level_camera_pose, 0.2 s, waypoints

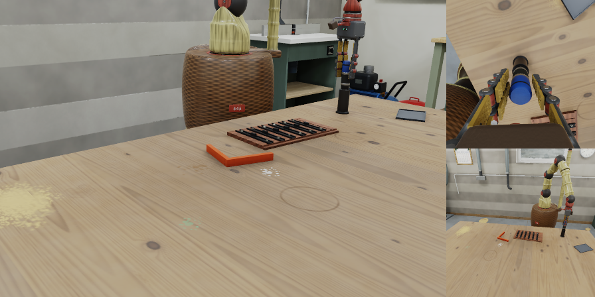R 447 238 1594, 0 100 0, 45 0 -89, 42. Base. Camera 389, 0 32 95, 100 -2 0
R612560649500600500545500411042 B500500500

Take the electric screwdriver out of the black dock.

R612560649501600500545500411002
